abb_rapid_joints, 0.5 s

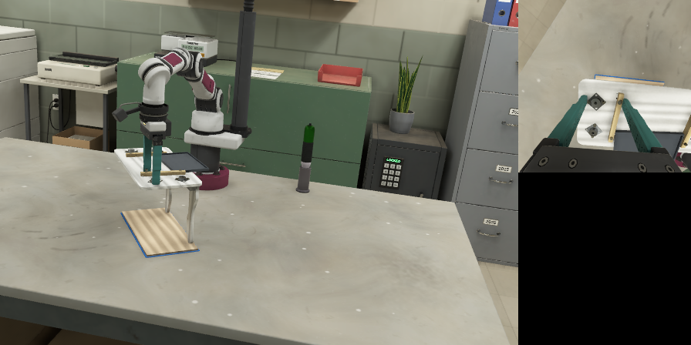R joints -1 55 38 -33 105 -159, 544 14 204, -1 0 -100, -80 -60 1, 65. Camera 1778 473 669, -94 -15 -32, -19 98 9
MoveAbsJ [-1.4,55.5,38.3,-32.8,104.8,-158.7], vmax, fine, tool0;
g_MoveTo 65.3;

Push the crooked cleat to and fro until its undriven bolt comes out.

MoveAbsJ [-1.5,56.0,36.7,-33.5,106.1,-159.8], vmax, fine, tool0;
g_MoveTo 76.3;
